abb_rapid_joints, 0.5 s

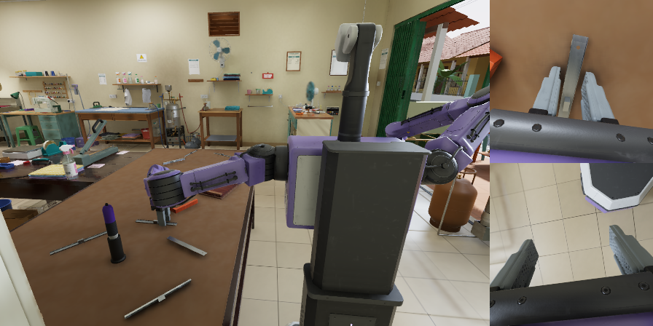R joints 155 46 12 112 -14 -100 55, 372 -330 176, -43 0 -91, 0 100 0, 94. L joints 98 126 69 99 56 91 -146, 201 663 17, 0 0 -100, -100 5 0, 30. Torso joints 683. Base. Camera -640 223 581, 94 10 -33, 11 -99 0
T_ROB_R: MoveAbsJ [155.0,45.5,12.5,112.0,-13.6,-100.1,55.5], vmax, fine, tool0;
T_ROB_R: g_MoveTo 94.0;
T_ROB_L: MoveAbsJ [98.1,126.4,69.1,98.9,55.6,91.4,-145.7], vmax, fine, tool0;
T_ROB_L: g_MoveTo 30.0;
Set_torso [682.6];
Set_base [0.0,0.0,0.0];

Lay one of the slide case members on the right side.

T_ROB_R: MoveAbsJ [154.9,45.3,12.6,112.0,-13.5,-100.1,55.6], vmax, fine, tool0;
T_ROB_L: MoveAbsJ [98.9,126.1,67.5,97.8,56.1,90.1,-146.1], vmax, fine, tool0;
Set_base [-0.3,0.0,0.0];
